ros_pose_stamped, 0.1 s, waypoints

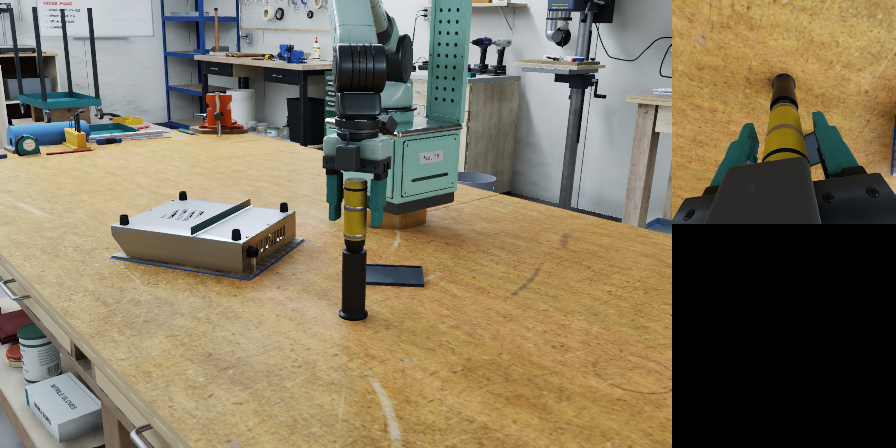R 435 379 931, 1 0 -100, 44 -90 0, 60. Camera 1094 1133 1217, -61 -74 -29, -78 63 1
pose: {position: {x: 0.4354, y: 0.3787, z: 0.9311}, orientation: {x: -0.974, y: -0.225, z: -0.003, w: 0.001}}
gripper: {position: 0.0601}

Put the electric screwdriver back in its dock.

pose: {position: {x: 0.4366, y: 0.3788, z: 0.9666}, orientation: {x: -0.975, y: -0.222, z: -0.005, w: 0.000}}
